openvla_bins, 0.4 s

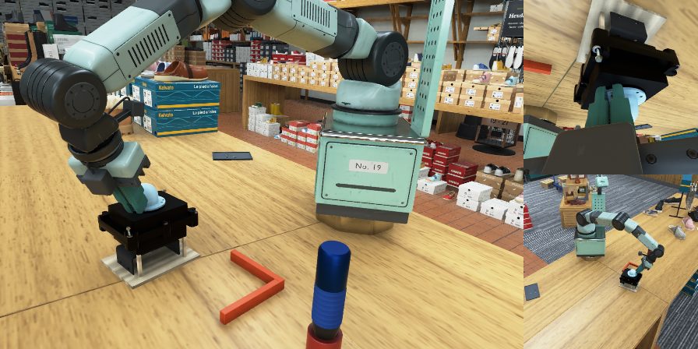R -211 47 610, 13 65 75, -98 -5 21, 6. Camera 389, 4 -95 -32

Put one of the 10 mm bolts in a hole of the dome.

128 131 129 128 128 127 16
